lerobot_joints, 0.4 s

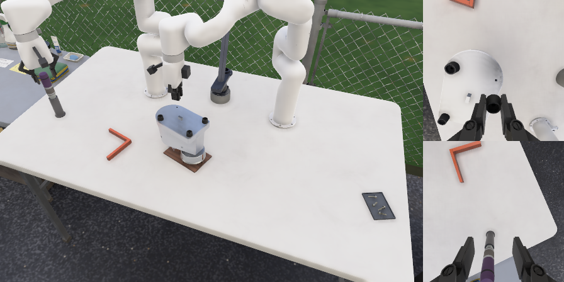R joints 4 -1 -39 108 8 74 -98, 461 -579 292, 7 12 -99, 87 -50 0, 58. L joints 53 2 -1 107 0 70 -36, 357 -58 270, 0 0 -100, -100 -2 0, 22. Camera 1255 409 1010, -66 -24 -71, -34 94 0
{"right_j1.pos": 4.2, "right_j2.pos": -1.1, "right_j3.pos": -39.4, "right_j4.pos": 107.5, "right_j5.pos": 7.6, "right_j6.pos": 74.2, "right_j7.pos": -97.5, "right_grip.pos": 65, "left_j1.pos": 53.3, "left_j2.pos": 2.4, "left_j3.pos": -0.7, "left_j4.pos": 107.2, "left_j5.pos": -0.1, "left_j6.pos": 70.4, "left_j7.pos": -36.0, "left_grip.pos": 24}

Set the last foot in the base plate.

{"right_j1.pos": -2.4, "right_j2.pos": 2.7, "right_j3.pos": -45.0, "right_j4.pos": 105.1, "right_j5.pos": 11.0, "right_j6.pos": 76.2, "right_j7.pos": -110.4, "right_grip.pos": 65, "left_j1.pos": 53.7, "left_j2.pos": 4.2, "left_j3.pos": 0.1, "left_j4.pos": 107.8, "left_j5.pos": 0.0, "left_j6.pos": 68.0, "left_j7.pos": -36.1, "left_grip.pos": 0}
